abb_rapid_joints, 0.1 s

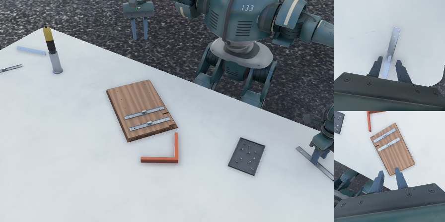R joints 118 70 -90 122 -71 90 15, 382 -251 1042, 22 20 -95, 64 -77 -1, 30. L joints 72 87 -86 100 -93 76 -103, 373 489 794, 0 0 -100, -89 45 0, 38. Torso joints 309. Base. Camera 1269 422 1692, -62 -38 -68, -53 85 1
T_ROB_R: MoveAbsJ [118.4,70.4,-89.6,121.8,-71.2,90.3,14.5], vmax, fine, tool0;
T_ROB_R: g_MoveTo 30.3;
T_ROB_L: MoveAbsJ [72.3,86.9,-86.5,99.9,-93.3,76.3,-103.2], vmax, fine, tool0;
T_ROB_L: g_MoveTo 37.8;
Set_torso [309.0];
Set_base [0.0,0.0,0.0];

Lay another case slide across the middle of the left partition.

T_ROB_L: MoveAbsJ [72.0,86.9,-86.7,100.0,-93.4,75.7,-103.1], vmax, fine, tool0;
Set_base [0.1,-0.1,0.0];
